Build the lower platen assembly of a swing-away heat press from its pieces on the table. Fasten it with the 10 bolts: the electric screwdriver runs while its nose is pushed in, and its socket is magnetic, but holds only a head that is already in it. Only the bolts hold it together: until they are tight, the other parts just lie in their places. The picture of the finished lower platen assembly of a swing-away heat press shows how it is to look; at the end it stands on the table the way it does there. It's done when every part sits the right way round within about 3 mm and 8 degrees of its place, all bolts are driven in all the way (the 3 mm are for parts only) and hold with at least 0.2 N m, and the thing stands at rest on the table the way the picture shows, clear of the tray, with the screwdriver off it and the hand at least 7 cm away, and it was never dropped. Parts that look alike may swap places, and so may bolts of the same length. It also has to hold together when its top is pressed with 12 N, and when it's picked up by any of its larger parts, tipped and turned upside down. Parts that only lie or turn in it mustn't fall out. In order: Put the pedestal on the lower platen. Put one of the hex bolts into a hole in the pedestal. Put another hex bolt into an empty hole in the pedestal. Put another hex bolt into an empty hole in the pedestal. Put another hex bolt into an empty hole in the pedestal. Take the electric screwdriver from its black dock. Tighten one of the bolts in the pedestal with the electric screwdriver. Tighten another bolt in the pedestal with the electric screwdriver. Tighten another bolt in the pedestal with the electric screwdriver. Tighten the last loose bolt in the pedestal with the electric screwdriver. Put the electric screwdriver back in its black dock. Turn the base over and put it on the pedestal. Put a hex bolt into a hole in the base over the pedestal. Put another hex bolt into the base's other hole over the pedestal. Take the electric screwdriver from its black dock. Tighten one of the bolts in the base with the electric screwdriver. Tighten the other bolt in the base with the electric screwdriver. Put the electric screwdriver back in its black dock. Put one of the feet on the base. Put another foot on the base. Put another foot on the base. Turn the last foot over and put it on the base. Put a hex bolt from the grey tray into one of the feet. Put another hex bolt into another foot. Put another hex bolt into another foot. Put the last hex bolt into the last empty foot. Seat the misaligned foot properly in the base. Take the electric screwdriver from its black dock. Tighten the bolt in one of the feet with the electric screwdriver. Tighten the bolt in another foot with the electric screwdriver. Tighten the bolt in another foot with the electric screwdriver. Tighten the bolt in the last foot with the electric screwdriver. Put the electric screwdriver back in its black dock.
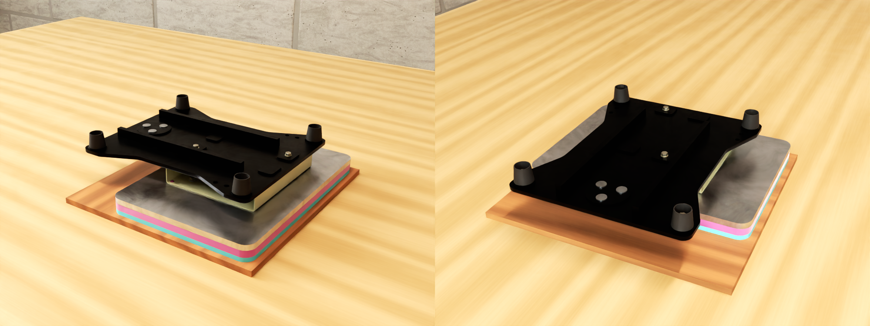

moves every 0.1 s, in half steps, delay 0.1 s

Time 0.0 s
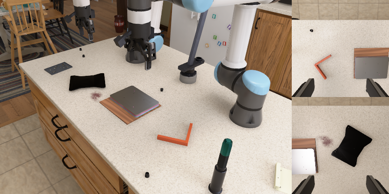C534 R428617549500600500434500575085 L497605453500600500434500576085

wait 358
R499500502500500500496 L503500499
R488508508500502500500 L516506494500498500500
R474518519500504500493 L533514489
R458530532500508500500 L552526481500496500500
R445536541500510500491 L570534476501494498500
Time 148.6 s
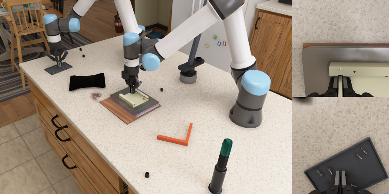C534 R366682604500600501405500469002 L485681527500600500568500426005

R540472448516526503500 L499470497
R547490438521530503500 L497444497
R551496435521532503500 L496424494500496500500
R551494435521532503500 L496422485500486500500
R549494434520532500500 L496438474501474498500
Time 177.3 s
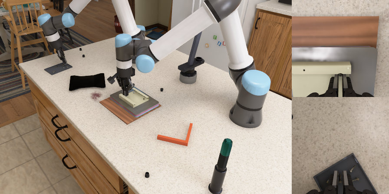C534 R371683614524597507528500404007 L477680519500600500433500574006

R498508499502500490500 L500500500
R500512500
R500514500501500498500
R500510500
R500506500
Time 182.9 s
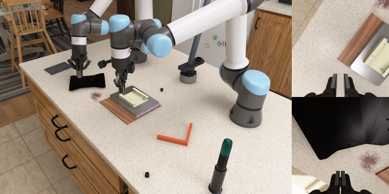C534 R415667542498594465600500494002 L478646473499600501524499597012

R540490434479468497500 L486536498498512499500
R540492434480468496500 L484544511
R542492433481468494500 L487536514
R542492435481468494500 L493520510
R543490436481466494500
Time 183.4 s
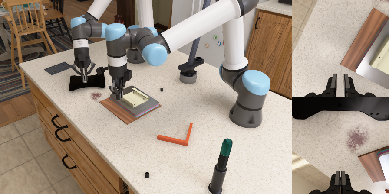C534 R426664524513586451597500525002 L474654473500600500532500595012

R544490439482466492500
R545490437482468490500
R544492434483468488500
R543494436483468488500
R543492436483466488500
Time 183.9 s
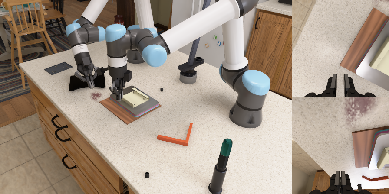C534 R438662506535577446585500553002 L474654474500600500532500595012

R541490437484468486500
R542490435485468485500
R542492435487468485500 L498500499500502500500
R545494437488468484500
R546496440488468484500
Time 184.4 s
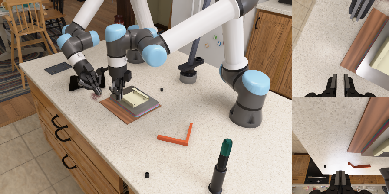C534 R450660488559564451564500577002 L474654474500600500533500594012

R548502451489468484500
R552506462492468483500
R549508473494474484500
R546510481495478487500
R536512487498482490500
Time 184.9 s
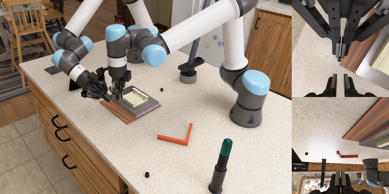C534 R464661477579550465541500591002 L474654474500600500533500594012

R526510492499486493500
R514506498498492495500
hold
hold
hold
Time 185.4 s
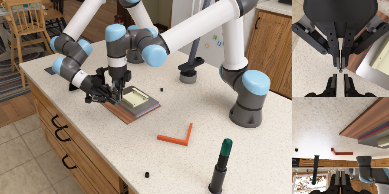C534 R469662476584546471532500595002 L474654474500600500533500594012

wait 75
L499504502
L499510502
L499512502
L500510500
L500506500
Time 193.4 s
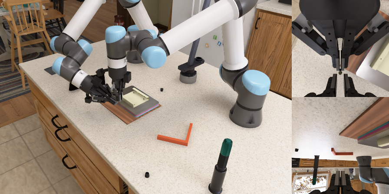C534 R468663476584546471532500595002 L474656474500600500533500594012

L500504500
L500502500
L500502500
hold
hold
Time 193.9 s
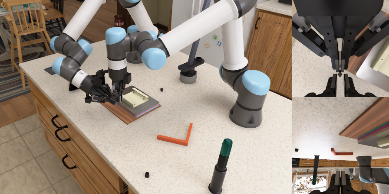C534 R468663476584546471532500595002 L474657474500600500533500594012

L500500500500500500488
hold
hold
hold
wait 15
R501500498500500500514
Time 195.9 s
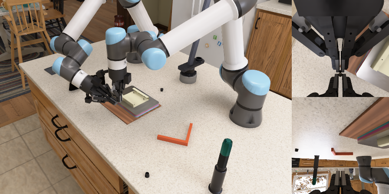C534 R468663476584546471532500595002 L474657474500600500533500594006

R501500498500500500504
R500500500
hold
hold
hold
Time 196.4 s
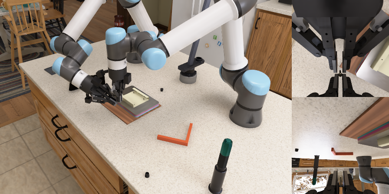C534 R468662476584546471532500595010 L474657474500600500533500594006

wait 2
R492498503 L500490500500498500500
R475492507 L501472503500496500500
R456486516501500503500 L504468511500490500500
R442484527504502506500 L511490520500480500500
R431486542509504510505 L518510530500472500500
R429496558517506516500 L520518533500466500500
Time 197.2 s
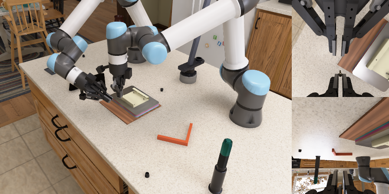C534 R460660480583548471533499594010 L475653476500600500525500597006

R427504571523510521500 L521516537500464500500
R429508576527512523500 L520518539502464501500
R433510573528510521500 L518518539502464501500
R431510572530510517500 L521518537500464500500
R433510569530512516500 L521518536500464500500
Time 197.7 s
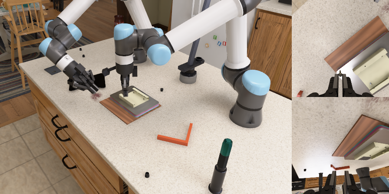C534 R441661498571566476543487589015 L481658486500600500491499600006

R433508569533514514504 L521516536500464500500
R435508568534514513503 L520516535500464500500
R436508566533514510500 L520518535500464500500
R435508568534514506500 L519518537503464499500
R437506564533514504500 L519518537502464501500
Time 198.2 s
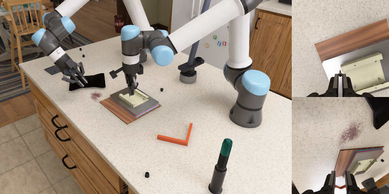C534 R422663519560579490557466574018 L487663497500600500455500589006

R438506562533516504500 L518520534500466500500
R441504559532516501505 L516526529500470500500
R441504559533518499503 L509532519500478500500
R442506557532518497500 L502542510500490500500
R442506557533518495500 L497544501
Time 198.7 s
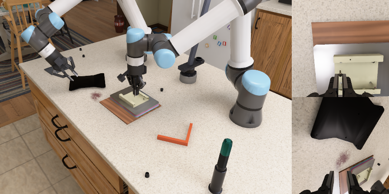C534 R407664534560580503567449554021 L491669504500600500434500575006

R444506558531518494500 L497536497
R445504555529518493500 L499522497
R449504552527518492506
R456508546524516491503
R464518537518514493500
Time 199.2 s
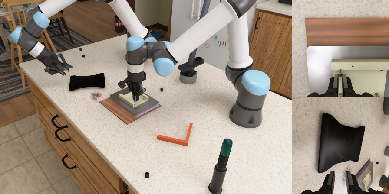C534 R392665550566574512570434526022 L491677504500600500433500574006

R477530523513508495500
R492530509
R498524504
R500512500
hold
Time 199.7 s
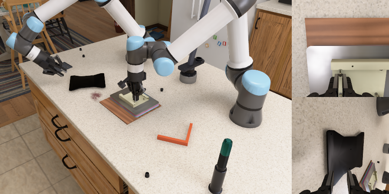C534 R387671556570570515569429514024 L491677504499600500433500574006

hold
hold
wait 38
L498506499
L498512499
L498514499
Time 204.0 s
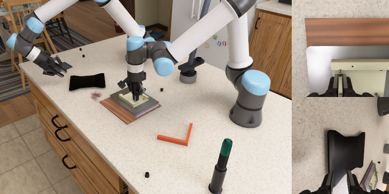C534 R387672555569570515569429514024 L490677504499600500433500574006

L500512500
L500508500
L500506500
hold
hold
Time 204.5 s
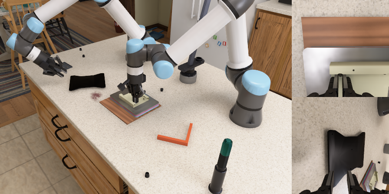C534 R387672555569570515569429514024 L490680504500600500433500574006

L500500500
hold
hold
hold
hold
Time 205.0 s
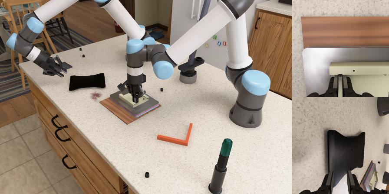C534 R387672555569570515569429514024 L490680504499600500433500574006

hold
hold
hold
hold
hold
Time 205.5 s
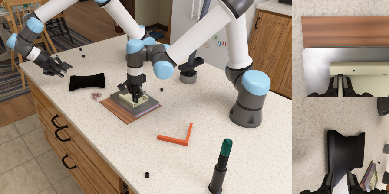C534 R387672555569570515569429514024 L490680504499600500433500574006

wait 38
L500504500
L500506500
L500506500
L500504500
hold
L500502500500500500514
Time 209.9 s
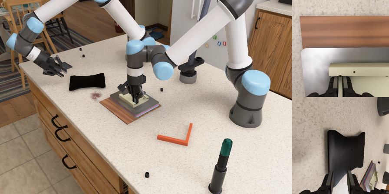C534 R387672555569570515569429514024 L490681504499600500433500574006

L500502500500500500506
hold
hold
hold
hold
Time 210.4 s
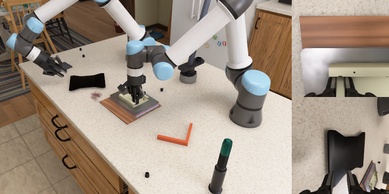C534 R387672555569570515569429514024 L490682504499600500433500574012

L500496500
L500480500
L502458501
L507436494
L514422482500500500504
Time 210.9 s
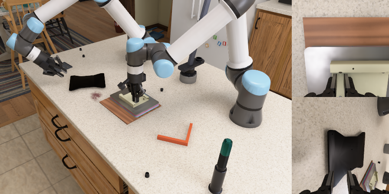C534 R387672555570570515569429514024 L491677504499600500433500574012

L529424458
L544434439501500498504
L553444425
L552450422499500497504
L550454421
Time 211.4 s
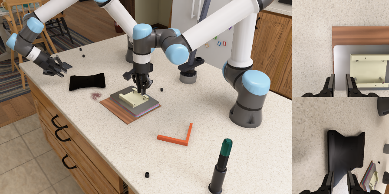C534 R387672555570570515569429514024 L499658491499600501433499574019

L548452421499500497503
L551452420
L553452420498500499504
L553450420
L552448422499502497503
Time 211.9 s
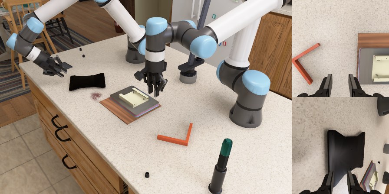C534 R387672555570570515569429514024 L513645470499600500433499574028

L550448421
L550452421499500497504
L551456420
L552462416499500497504
L556472413
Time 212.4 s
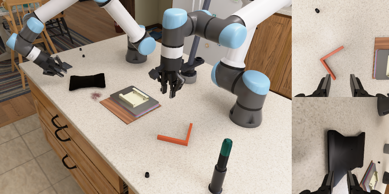C534 R387672555570570515569429514024 L526632448499600500434499575035

L560480408501500498504
L561486407
L559488410499500497504
L559488410
L558490412498502499504
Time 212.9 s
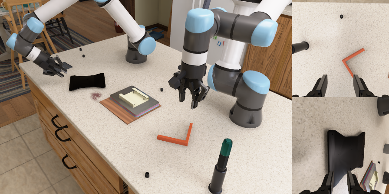C534 R387672555570570515569429514024 L541626424499600501434499575045

L560492413
L558492414498500499503
L555490415
L551492420499500497503
L543492432
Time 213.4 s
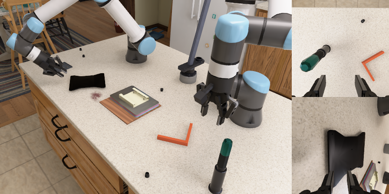C534 R387672555569570515569429514024 L557623400499600500434499575052

L535496445
L529496458
L522496470
L511498485
L502500495
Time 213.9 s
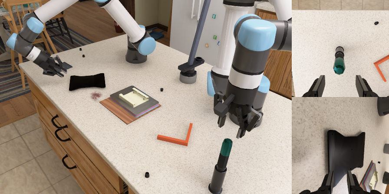C534 R387672555569570515569429514024 L565622386499600500434499575054

hold
hold
hold
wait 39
L500500500500502500500
L500504500500508500500
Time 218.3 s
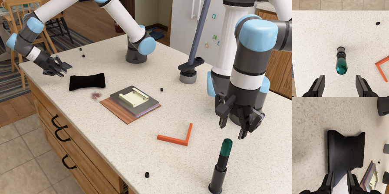C534 R387672555569570515569429514024 L566622386500600500434500575054

L499510502500514500500
L499516502500522500500
L501518503500528500500
L501522503500532500500
L499526502500534500500
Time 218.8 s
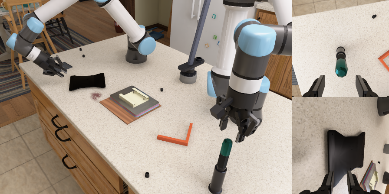C534 R387672555569570515569429514024 L566625386500600500450500587054

L498542504500526500500
L501558503500518500500
L501562503
L497556501
L498546499
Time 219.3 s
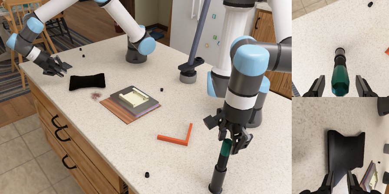C534 R387672555569570515569429514024 L566639387500600501466499594054

L500536500
L500518500
L498506499
hold
L500500500500502500500
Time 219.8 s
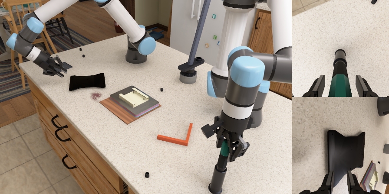C534 R387672555569570515569429514024 L565645387500600500466500594054

L502500501500502500460
L502500501500500500460
L500500500500500500460
L500500500500500500468
hold
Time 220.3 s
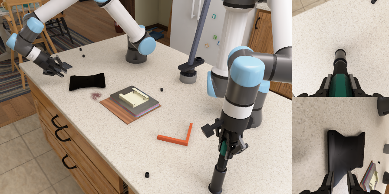C534 R387672555569570515569429514024 L565645387500600500467500594028

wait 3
L500498500
L500486500
L500466500
L500444500
L500432500
L501426498
L500422496
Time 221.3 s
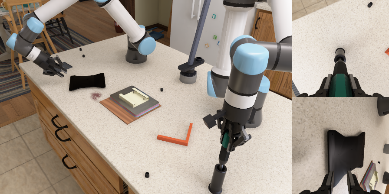C534 R387672555570570515569429514024 L566635387500600500467500594028

L499426497
L499438497
L499448497
L498460499
L498476499
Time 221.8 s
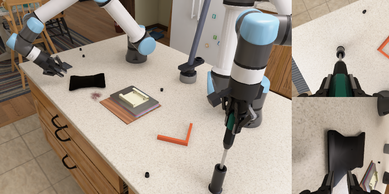C534 R387672555570570515569429514024 L565617386500600500467500594028

L498492499
hold
hold
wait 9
L495498511
L484498530
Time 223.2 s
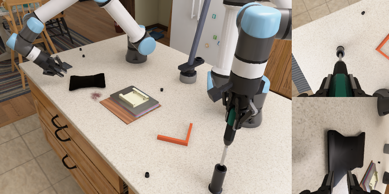C534 R387672555569570515569429514024 L565614386500600500467500594028

L473496551
L463496569
L455498583
L448498593
L448498599
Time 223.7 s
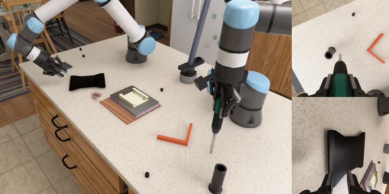C534 R387672555570570515569429514024 L557614401500600500467500594028

L449498600
L448498597
L450500594
L450500594
L447500595
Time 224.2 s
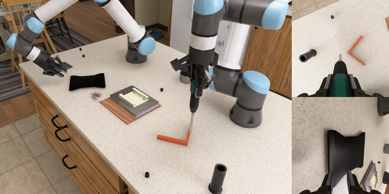C534 R387672555570570515569429514024 L544614428501600500467500594028

L447502595
L449502596
L450502594
L447500597
L447498597
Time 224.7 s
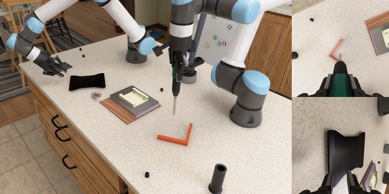C534 R387672555570570515569429514024 L531615454500600500467501594028

L447496597
L447496595
L449500596
L448502597
L448500599
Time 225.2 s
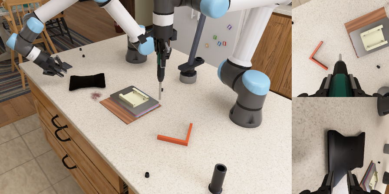C534 R387672555569570515569429514024 L517615481501600500467501594028

L447500597
L447500595
L452512584
L456530570
L469546545
